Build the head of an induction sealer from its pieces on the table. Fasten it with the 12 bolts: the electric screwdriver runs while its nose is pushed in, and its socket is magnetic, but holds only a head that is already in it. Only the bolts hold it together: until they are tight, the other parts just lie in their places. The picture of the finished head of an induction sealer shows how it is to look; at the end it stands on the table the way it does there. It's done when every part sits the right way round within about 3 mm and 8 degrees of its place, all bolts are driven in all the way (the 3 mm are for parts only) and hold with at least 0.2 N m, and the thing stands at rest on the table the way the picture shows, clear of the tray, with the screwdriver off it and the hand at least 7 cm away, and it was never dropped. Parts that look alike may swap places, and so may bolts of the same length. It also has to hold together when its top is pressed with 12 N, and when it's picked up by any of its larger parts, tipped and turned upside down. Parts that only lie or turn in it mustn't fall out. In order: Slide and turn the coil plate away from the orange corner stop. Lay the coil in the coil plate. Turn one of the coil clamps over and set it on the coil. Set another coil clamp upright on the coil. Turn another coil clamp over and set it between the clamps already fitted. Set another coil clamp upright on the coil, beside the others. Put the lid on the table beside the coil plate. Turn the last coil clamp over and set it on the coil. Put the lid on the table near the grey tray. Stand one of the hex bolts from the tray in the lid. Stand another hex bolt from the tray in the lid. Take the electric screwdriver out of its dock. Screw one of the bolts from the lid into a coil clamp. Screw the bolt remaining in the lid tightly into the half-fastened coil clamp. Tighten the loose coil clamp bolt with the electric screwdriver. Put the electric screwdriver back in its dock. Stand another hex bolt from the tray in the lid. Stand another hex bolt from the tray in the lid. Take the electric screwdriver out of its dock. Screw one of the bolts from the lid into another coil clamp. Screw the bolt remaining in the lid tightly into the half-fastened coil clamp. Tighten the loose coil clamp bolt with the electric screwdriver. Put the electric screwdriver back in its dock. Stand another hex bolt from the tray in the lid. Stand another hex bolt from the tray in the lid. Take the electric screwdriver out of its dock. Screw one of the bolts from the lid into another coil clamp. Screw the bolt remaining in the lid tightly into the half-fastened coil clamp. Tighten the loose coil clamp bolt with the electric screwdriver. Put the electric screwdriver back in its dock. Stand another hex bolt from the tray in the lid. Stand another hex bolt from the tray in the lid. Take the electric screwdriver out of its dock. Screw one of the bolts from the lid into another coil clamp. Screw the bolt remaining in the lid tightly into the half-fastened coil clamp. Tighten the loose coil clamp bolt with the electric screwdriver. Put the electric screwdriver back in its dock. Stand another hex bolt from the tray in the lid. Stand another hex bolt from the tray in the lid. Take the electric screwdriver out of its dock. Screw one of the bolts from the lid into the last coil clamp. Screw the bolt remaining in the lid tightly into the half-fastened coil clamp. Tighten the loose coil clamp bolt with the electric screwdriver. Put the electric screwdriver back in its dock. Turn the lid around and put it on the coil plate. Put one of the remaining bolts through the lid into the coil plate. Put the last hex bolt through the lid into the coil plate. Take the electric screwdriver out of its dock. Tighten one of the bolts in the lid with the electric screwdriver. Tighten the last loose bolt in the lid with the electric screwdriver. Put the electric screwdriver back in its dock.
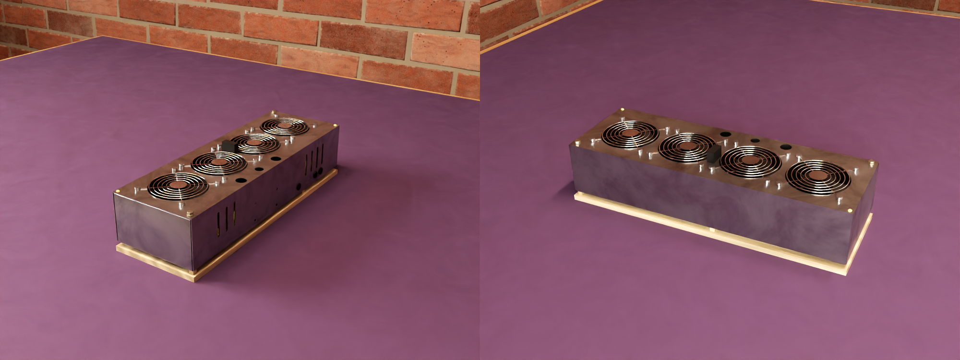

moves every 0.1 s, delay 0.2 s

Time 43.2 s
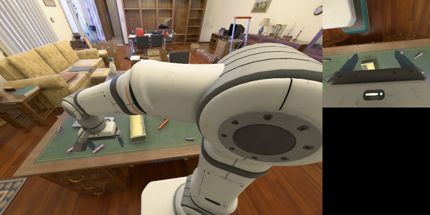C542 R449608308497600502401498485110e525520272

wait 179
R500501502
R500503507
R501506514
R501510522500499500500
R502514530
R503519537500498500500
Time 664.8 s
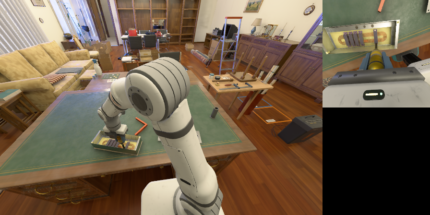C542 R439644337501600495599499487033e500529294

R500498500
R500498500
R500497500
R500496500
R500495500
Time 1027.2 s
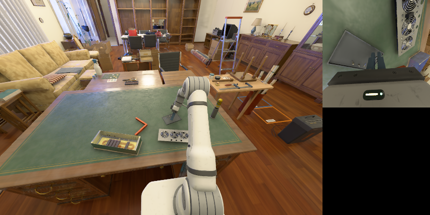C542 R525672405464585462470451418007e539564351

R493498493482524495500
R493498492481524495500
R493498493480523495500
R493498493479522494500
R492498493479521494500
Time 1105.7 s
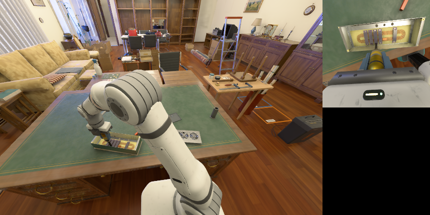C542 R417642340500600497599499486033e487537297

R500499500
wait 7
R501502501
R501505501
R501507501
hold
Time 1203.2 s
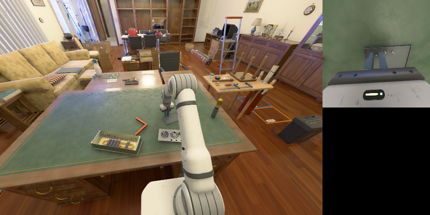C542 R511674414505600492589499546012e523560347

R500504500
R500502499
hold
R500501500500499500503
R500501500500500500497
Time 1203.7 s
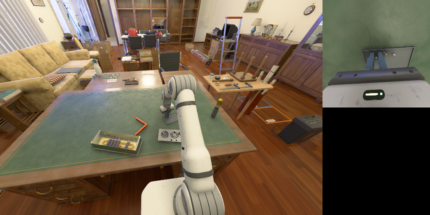C542 R511677414505600492589499545012e523561348

hold
R500501499500500500500
R500501499500499500497
hold
hold
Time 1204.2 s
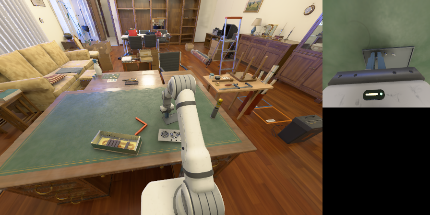C542 R511677414505600492589499545007e523560347

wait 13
R499499500
R499496500
R499492499499499501500
R500490497498496502500
R500490495496492505500
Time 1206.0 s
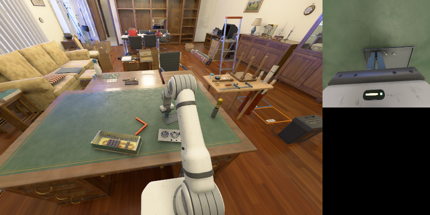C542 R511675413504600492589500546006e523560347

R499491493494487508500
R498494491494483512500
R497497489493479515500
R497498488493478518500
R497498488494477519500
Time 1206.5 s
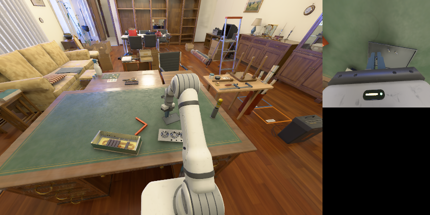C542 R511671409491598481571519567006e527559347

R497498487495477520500
R497498487496478521500
R498498487497479522500
R498497487498480522500
R498497487500480523500
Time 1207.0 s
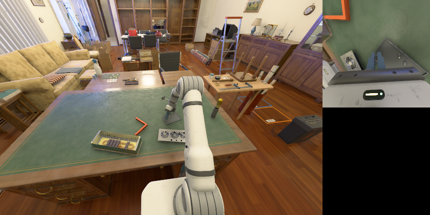C542 R511669402469589466531543585006e532563350

R498497487501481524500
R498496487501482525500
R498496488502483526500
R498496488503485526500
R498496488504486526500
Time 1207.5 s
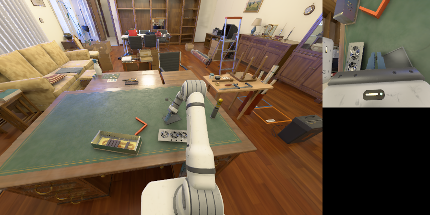C542 R512668396448571452479544587006e538570354

R498496488505487527500
R498496489506488527500
R499496490505490525500
R499496492505493522500
R499497494504495517500
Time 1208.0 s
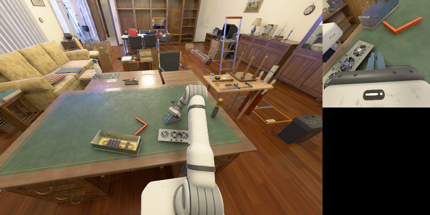C542 R512667390432546443442515580006e543578358

R500499495503497512500
R500500497501498507500
R500499499
hold
hold
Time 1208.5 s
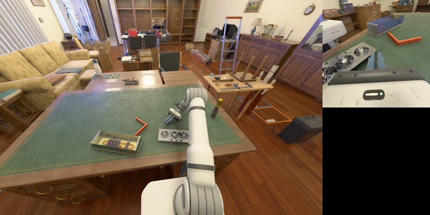C542 R513667388427532439435496576006e545584361

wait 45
R499500499
R496500497
R492500493
R488501489
R485501486
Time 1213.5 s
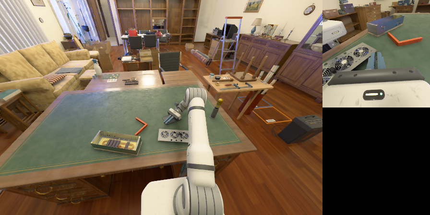C542 R511667387427532439435497576006e544583360

R483500484
R483501485
R487501488
R492502492
R496502495
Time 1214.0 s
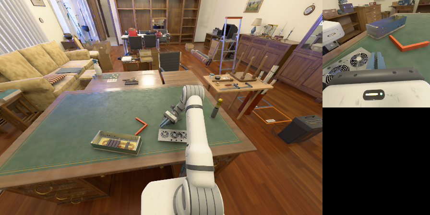C542 R503668379427532439435497576006e540579359

R498501498
R499500499
hold
hold
hold
hold
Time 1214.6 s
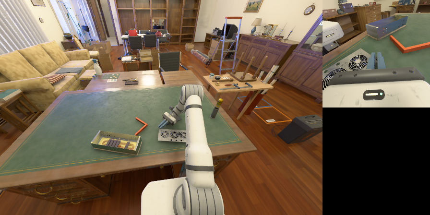C542 R501668377427532439435497576006e538578358

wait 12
R500501500
R500502500
R500502500
R499501500
R499501500
R500502500
hold
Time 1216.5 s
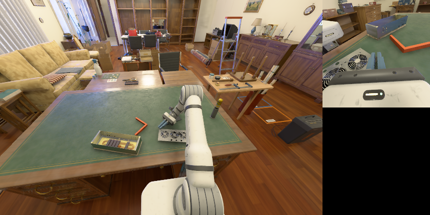C542 R501669377427532439435497576006e538578359

R500501499
R500502499
R500502500
R500502500
hold
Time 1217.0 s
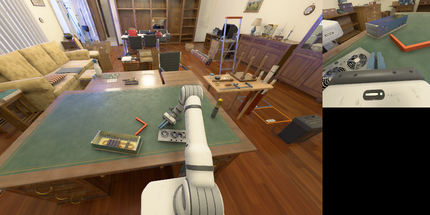C542 R501670377427532439435497576006e538579359

R500502499
hold
hold
R500500500
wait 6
R500500500500500500507
hold
hold
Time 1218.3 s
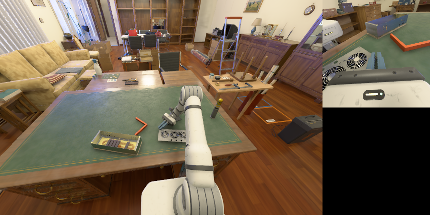C542 R501671377427532439435497576006e538580360

hold
hold
hold
hold
hold
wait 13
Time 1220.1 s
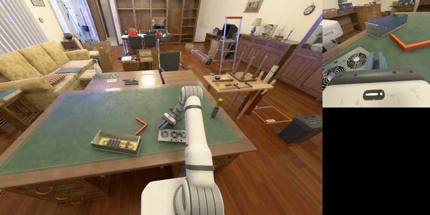C542 R501671377427532439435497576013e538580359

hold
hold
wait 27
R501499500
R502497501501500500500
R506492503
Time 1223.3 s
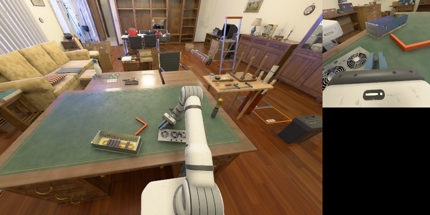C542 R501671377427532439435497576013e538580359

R511486505503500499500
R517481508506500499500
R523477509508500498500
R528473510510500497540
R533472512513500496540
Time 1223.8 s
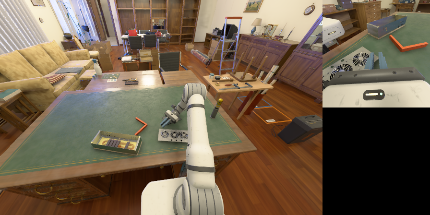C542 R507664380427537442435493576013e541575357

R538472513515499495540
R540474513515499495535
R540475512515499494500
R541477513515499493500
R542478514515498492500
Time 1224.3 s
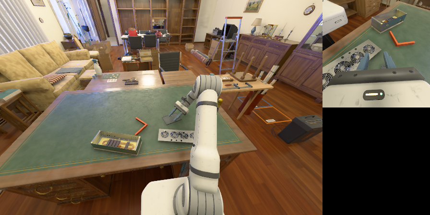C542 R528649387432558455433478571052e551558345

R543479514514497492500
R544480514514497491500
R545482514514497491500
R546484515513497490500
R547484515513497490500
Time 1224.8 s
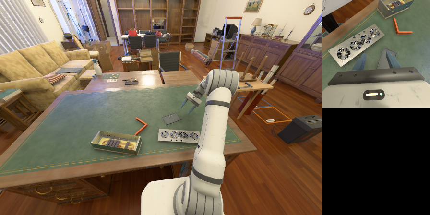C542 R552637395444578471426470561060e557550337

R548484514512497489500
R549483514512497489500
R549484515511496488500
R549485515510496488500
R549487515509496488500
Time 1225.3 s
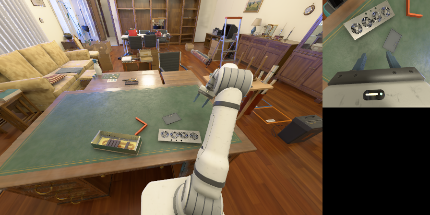C542 R578628403463592488417473549060e562548332

R550491514508495488500
R550495514508495487500
R549498515507495487500
R546501514505495488500
R540504512504496490500
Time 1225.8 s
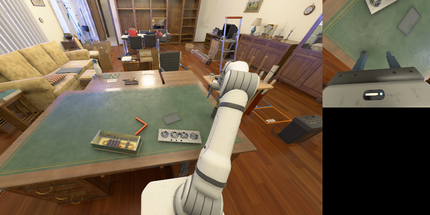C542 R603623411483599499409485540060e567550332

R532504509503497491500
R522503506502498494500
R513502504501498496500
R506501502
R501500500
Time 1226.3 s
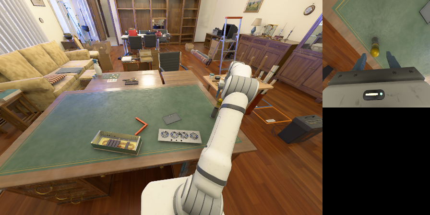C542 R620624416498600504406497533060e573556335

hold
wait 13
R500501500500500500492
R500505500
R499512500
R499521501
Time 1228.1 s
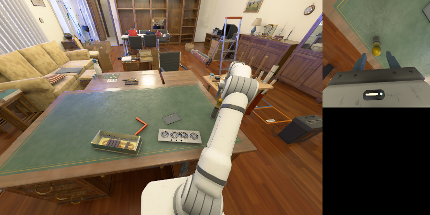C542 R621624416499600505406498533060e573557336

R500528501
R500533500
R500532499
R500528499
R501521500
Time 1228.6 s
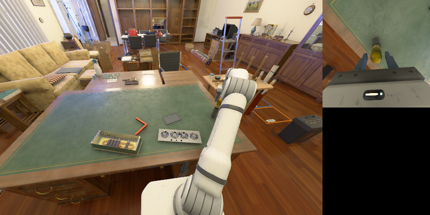C542 R621636416499600504406498533052e574559337

R501513500
R500507500
hold
hold
R500499500500500500460
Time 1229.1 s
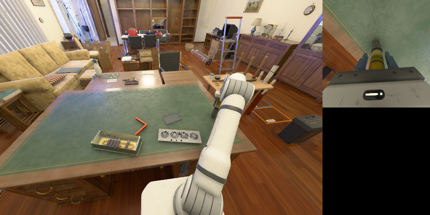C542 R621647416499600504406498533052e575562339

R500500500500500500460
R500500500500500500460
R500500500500500500460
R500499500500500500463
hold
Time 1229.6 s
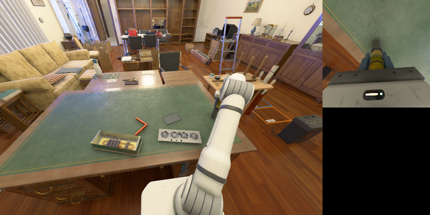C542 R621647416499600504406498533034e575562339

hold
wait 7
R502497499
R502493499
R502486499
R502480500
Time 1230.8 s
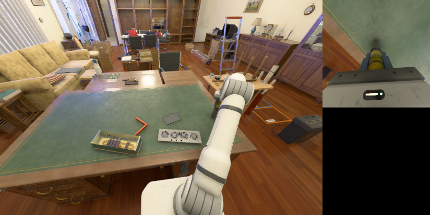C542 R621647416499600504406497533033e575562339

R501476500
R501473500
R500471499
R500472500
R500473500
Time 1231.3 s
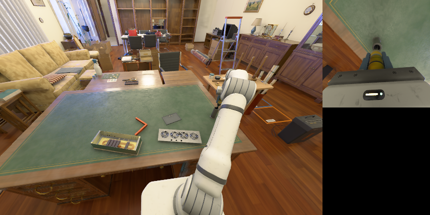C542 R621635416499600504406498533033e574559338

R499473500
R497474497500498500500
R495476495500495500500
R491480491500489500500
R486485488500482500500
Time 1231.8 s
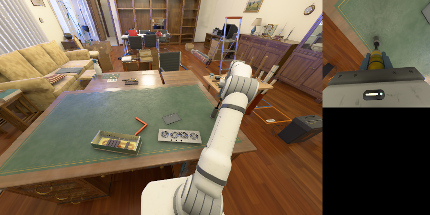C542 R620621416499600505405498531033e573556335

R481490484500476500500
R478494480500472500500
R476499477499470500500
R475503477499469500500
R475506477500469500500
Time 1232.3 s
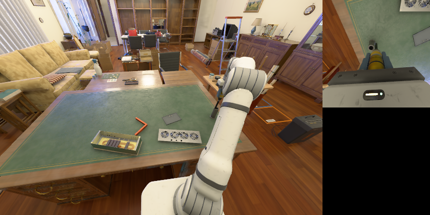C542 R610616408498600504401499484033e565543325

R476506476500469500500
R476507476500469500500
R475509477499468501500
R474509477499468501500
R475509477500469500500
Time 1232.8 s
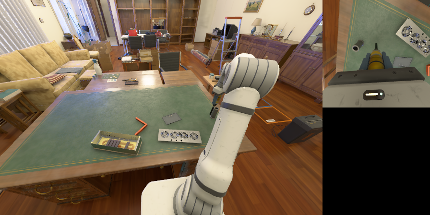C542 R598620398497600503423499436033e558535316

R476511477500469500500
R476512477500469500500
R476514477500469500500
R475515476500469500500
R477516479500472500500
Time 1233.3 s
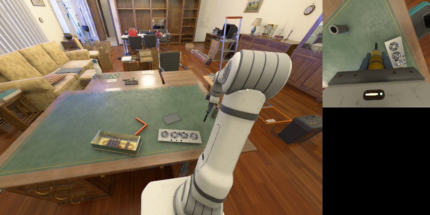C542 R583627386496600500472499404033e551529307

R482515482500476500500
R487511487499483500500
R491507492499489500500
R495503496500494501500
hold
